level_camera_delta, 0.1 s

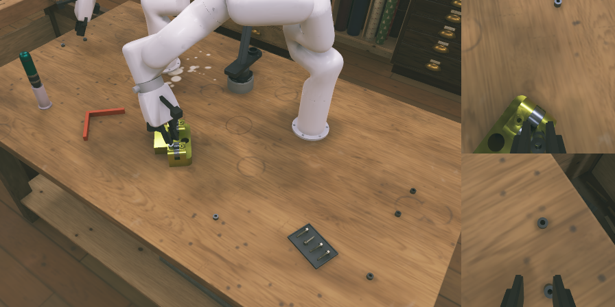R -632 879 1578, -38 91 -18, -42 0 91, 30. L -175 831 877, 28 91 -31, -74 0 -67, 15. Camera 947, 0 72 69, 100 -1 0

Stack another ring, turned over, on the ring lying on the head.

R500497500 L500501500500500500493
